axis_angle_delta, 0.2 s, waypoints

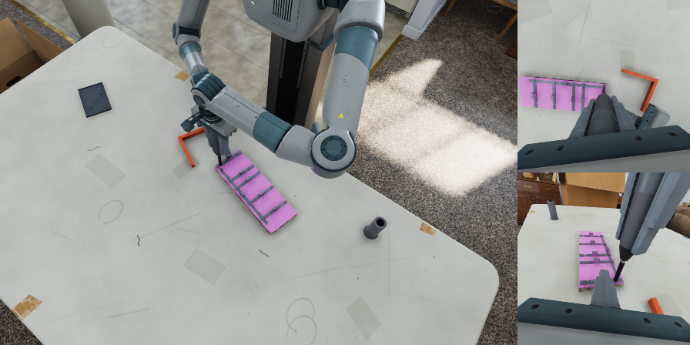R 448 73 47, 44 75 -48, 86 -50 1, 0. L 486 70 137, -2 0 -100, -1 -100 0, 37. Base. Camera 890 501 1056, -39 -26 -88, -60 80 3

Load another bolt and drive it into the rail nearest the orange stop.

right position: 0.0 0.0 -0.5; rotation: -0.78 0.59 0.21 0.8
left position: 0.1 0.0 -0.3; rotation: 0.00 -0.98 0.22 0.3; gripper: 0.0
base: 0.0 0.0 0.0
